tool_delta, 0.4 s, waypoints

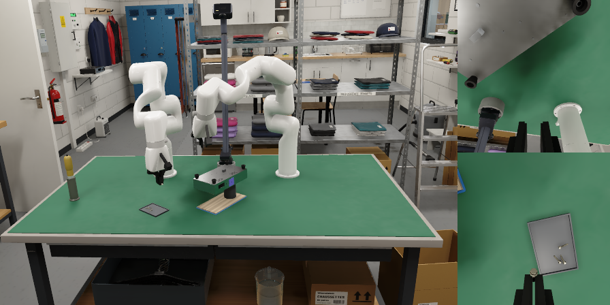R -324 654 1619, 1 100 -1, -80 0 -60, 2. L -129 517 1703, -11 90 43, -97 0 -25, 13. Camera 797, -1 32 95, 100 3 0

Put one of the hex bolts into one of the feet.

R480461446507535464498 L505521499476477461500
